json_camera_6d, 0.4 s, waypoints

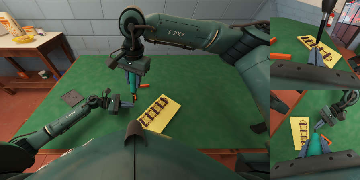R -7 -29 381, 0 67 74, -87 -37 33, 35. L -17 87 508, 99 11 12, 0 74 -67, 3. Base. Head 0 48. Camera 513, 0 -67 -74
{"right": {"position": [-0.007, -0.029, 0.381], "rotation": [-0.497, 0.645, -0.581, -0.868, -0.370, 0.332], "gripper": 0.035}, "left": {"position": [-0.017, 0.087, 0.508], "rotation": [0.162, -0.664, -0.730, 0.001, 0.740, -0.673], "gripper": 0.003}, "base": [0.000, 0.000, 0.000], "head": [-0.001, 0.836]}

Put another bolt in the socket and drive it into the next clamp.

{"right": {"position": [-0.006, -0.021, 0.391], "rotation": [-0.497, 0.645, -0.580, -0.868, -0.370, 0.332], "gripper": 0.001}, "left": {"position": [-0.017, 0.086, 0.507], "rotation": [0.162, -0.664, -0.730, 0.001, 0.740, -0.673], "gripper": 0.005}, "base": [0.000, 0.000, 0.000], "head": [-0.004, 0.835]}
